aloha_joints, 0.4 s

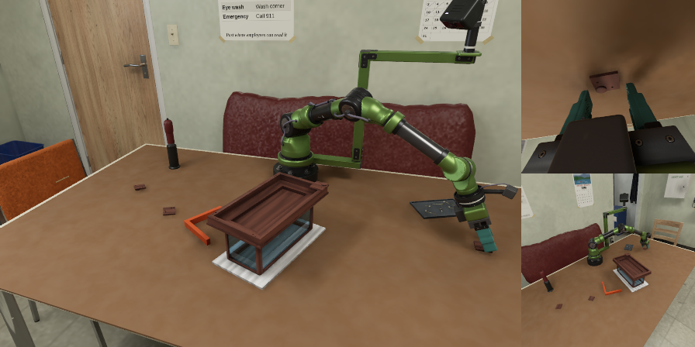R joints -49 61 27 63 -25 40 148, 257 596 27, -1 47 -88, -100 0 1, 54. Camera 1206 332 625, -84 -33 -43, -35 94 -3
[-0.853, 1.059, 0.465, 1.106, -0.434, 0.700, 2.577, 0.57]

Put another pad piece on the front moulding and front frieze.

[-0.855, 1.074, 0.461, 1.104, -0.431, 0.684, 2.578, 0.57]
